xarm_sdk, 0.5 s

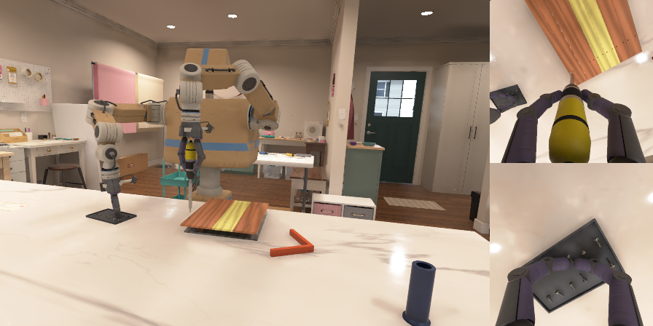R 436 -193 1, -7 8 -99, 73 68 0, 5, tips 0 -11 129, 0 10 130. L 470 107 209, -3 -1 -100, 43 90 -2, 25, tips 0 22 145, 0 -20 146. Base. Camera 1327 492 378, -96 -23 -16, -24 97 4
right.set_servo_cartesian([436.5, -193.4, 1.0, 179.9, -6.2, 132.9])
right.set_gripper_position(33)
right.move_thumb(0.0, -11.2, 129.3)
right.move_index(0.0, 10.3, 130.1)
left.set_servo_cartesian([469.9, 106.9, 209.2, -178.9, -1.1, 154.7])
left.set_gripper_position(170)
left.move_thumb(0.0, 21.7, 145.5)
left.move_index(0.0, -20.1, 146.3)
base.move(0.0, 0.0, 0.0)

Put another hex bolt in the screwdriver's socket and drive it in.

right.set_servo_cartesian([436.3, -193.9, -3.0, 179.8, -6.1, 132.9])
right.set_gripper_position(0)
right.move_thumb(0.0, -7.1, 127.3)
right.move_index(0.0, 2.9, 126.7)
left.set_servo_cartesian([470.0, 107.1, 209.8, -178.9, -1.2, 154.7])
left.set_gripper_position(70)
left.move_thumb(0.0, -1.5, 135.7)
left.move_index(0.0, 13.0, 131.1)
